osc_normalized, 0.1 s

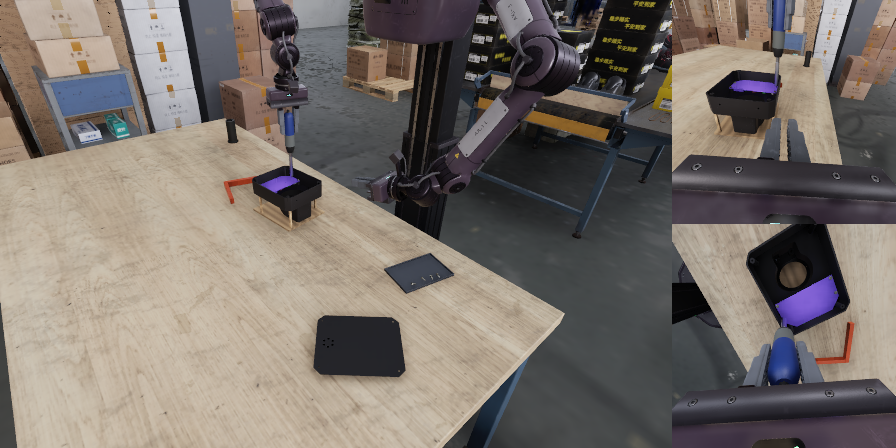R 375 -156 1001, 0 -1 -100, 97 -25 0, 30. L 309 86 902, 17 -96 -22, -98 -17 0, 8. Base. Camera 962 785 1394, -53 -64 -55, -78 63 1

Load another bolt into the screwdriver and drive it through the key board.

[0.000, 0.000, 0.000, 0.000, 0.000, 0.000, 1.00, 0.000, 0.000, 0.000, 0.000, 0.000, 0.000, 0.84, 0.000, 0.000, 0.000]
